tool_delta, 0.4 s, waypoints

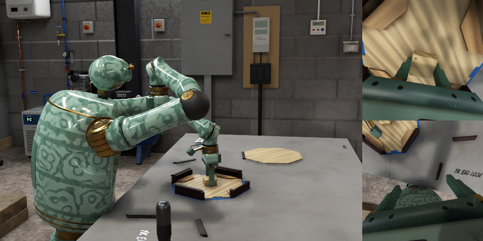R -83 323 1522, -1 100 0, 28 0 -96, 110. L 107 588 1707, 1 100 -1, -14 1 99, 50. Base. Camera 1373, 0 19 98, 100 2 0

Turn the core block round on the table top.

R499500499 L500501487500500491490 B500500500
